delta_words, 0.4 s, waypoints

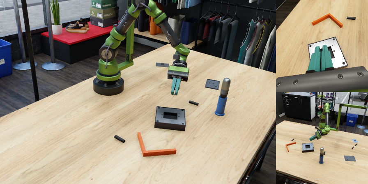R 197 595 1119, -20 57 -80, -97 0 24, 6. Camera 732, 2 48 88, 100 -5 0

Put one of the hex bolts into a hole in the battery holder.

R left 5 up 14 near 14 tipaway 25 ccw 3 tipright 5 close 6
